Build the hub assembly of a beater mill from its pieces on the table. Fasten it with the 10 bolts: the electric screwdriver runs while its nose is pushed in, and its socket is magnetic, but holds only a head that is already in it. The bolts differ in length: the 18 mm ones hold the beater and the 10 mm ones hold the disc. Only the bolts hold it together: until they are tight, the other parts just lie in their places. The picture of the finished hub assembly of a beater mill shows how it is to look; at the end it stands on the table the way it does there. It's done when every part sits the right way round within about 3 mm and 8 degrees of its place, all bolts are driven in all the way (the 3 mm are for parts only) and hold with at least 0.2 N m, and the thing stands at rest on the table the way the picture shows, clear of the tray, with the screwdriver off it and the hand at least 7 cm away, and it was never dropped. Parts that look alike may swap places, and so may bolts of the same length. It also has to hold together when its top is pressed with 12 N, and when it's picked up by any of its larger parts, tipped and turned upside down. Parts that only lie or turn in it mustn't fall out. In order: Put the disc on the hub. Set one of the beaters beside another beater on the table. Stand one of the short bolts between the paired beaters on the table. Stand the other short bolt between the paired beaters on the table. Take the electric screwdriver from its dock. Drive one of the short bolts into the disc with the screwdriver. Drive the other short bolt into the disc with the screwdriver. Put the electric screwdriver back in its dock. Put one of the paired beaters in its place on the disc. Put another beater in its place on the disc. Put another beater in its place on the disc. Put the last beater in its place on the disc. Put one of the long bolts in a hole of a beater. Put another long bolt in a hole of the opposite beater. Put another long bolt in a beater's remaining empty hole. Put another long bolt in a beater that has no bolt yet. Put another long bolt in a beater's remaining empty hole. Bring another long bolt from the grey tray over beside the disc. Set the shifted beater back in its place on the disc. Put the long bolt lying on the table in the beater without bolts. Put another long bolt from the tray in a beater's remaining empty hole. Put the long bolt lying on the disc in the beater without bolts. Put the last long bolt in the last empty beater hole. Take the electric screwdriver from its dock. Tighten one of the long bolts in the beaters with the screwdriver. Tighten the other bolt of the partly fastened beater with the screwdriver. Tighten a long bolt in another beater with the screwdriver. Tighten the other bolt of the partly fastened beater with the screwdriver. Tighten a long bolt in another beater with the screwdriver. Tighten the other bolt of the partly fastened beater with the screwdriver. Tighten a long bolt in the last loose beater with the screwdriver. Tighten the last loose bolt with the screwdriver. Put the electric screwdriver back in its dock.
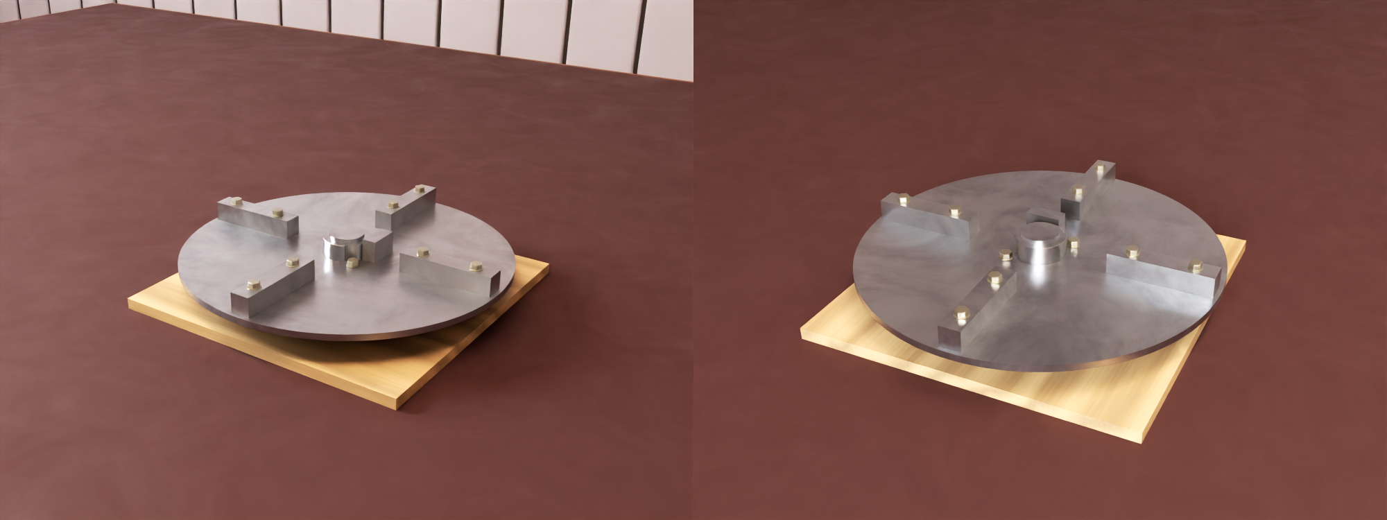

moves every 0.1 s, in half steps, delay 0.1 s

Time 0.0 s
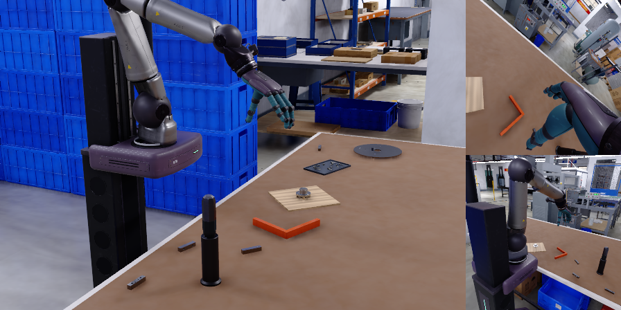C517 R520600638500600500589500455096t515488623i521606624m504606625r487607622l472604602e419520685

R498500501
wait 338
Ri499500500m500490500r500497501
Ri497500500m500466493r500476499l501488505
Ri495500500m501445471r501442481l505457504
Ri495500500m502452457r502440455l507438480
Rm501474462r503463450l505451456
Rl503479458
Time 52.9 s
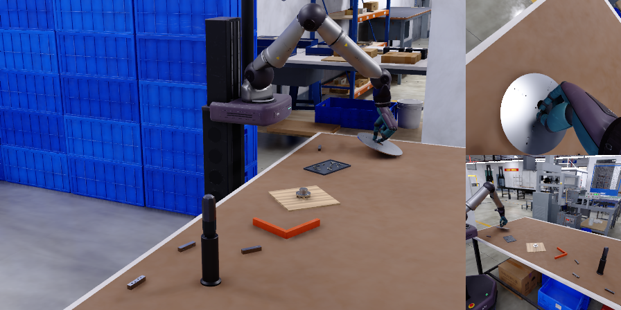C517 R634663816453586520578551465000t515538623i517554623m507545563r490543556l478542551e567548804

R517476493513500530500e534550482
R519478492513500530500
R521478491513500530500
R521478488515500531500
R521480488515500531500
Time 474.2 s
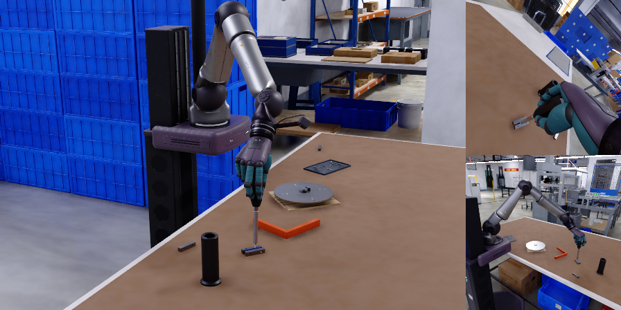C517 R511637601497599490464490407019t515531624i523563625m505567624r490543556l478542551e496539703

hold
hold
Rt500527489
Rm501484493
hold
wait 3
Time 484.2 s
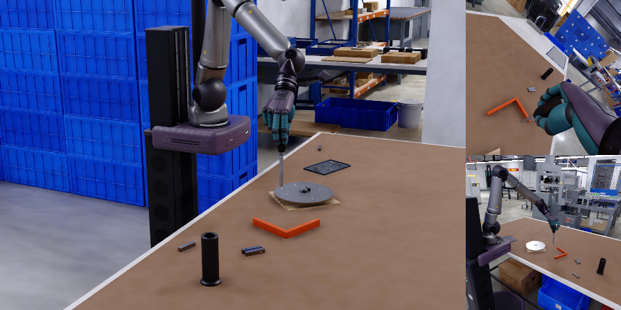C517 R531617655498600491464490407019t515531624i524563624m506567624r490543556l478542551e489520741

R539506613
R539514611
R540522608502500499500
R536526598
R531528583
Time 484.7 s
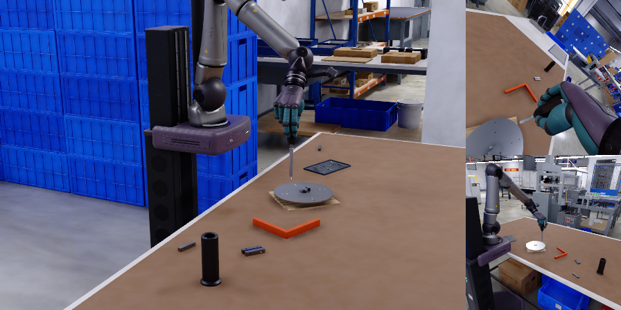C517 R540619680498600491463491407019t515531624i524563624m506567624r490543556l478542551e487519748

R521530565
R515532545t503527489
R509530532
R506526520
R503522512
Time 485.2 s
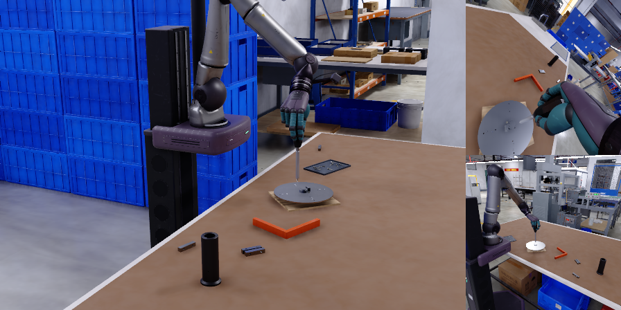C517 R546626694498600491463491407019t515531624i524563624m506567624r490543556l478542551e491519747

R499516506
R499510503
hold
hold
hold
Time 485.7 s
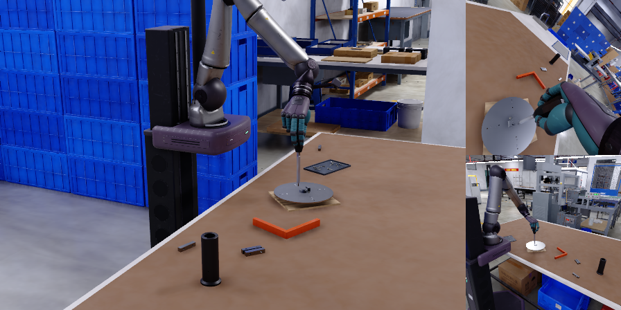C517 R547630696498600491463491407019t515531624i524563624m506567624r490543556l478542551e494520746

hold
hold
hold
hold
hold
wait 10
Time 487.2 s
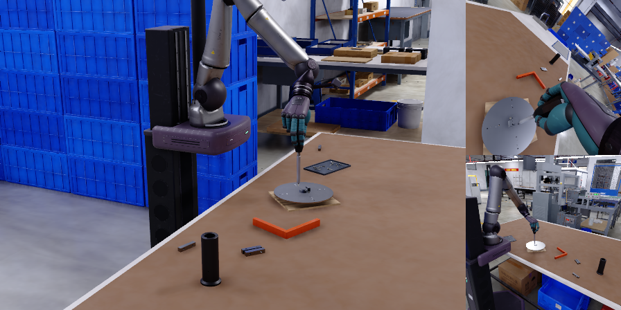C517 R547630696499600491463491407019t515531624i524563624m506567624r490543556l478542551e494520746

hold
hold
hold
hold
hold
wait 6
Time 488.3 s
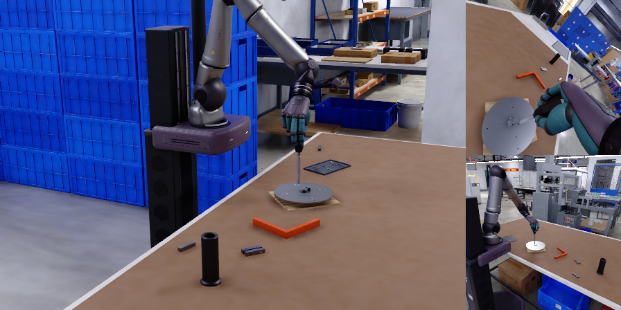C517 R547630696499600491463491407019t515531624i524563624m506567624r490543556l478542551e494520746

hold
hold
hold
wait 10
R496500501
R496506501
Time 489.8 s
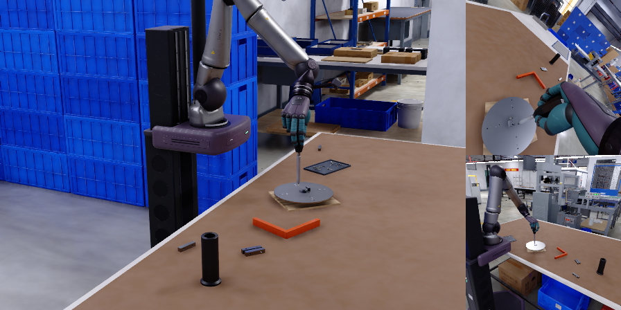C517 R547630696499600491463491407019t515531624i524563624m506567624r490543556l478542551e494520746

R496514501e508502487
R496518501
R496516501
R497512499
R498506501
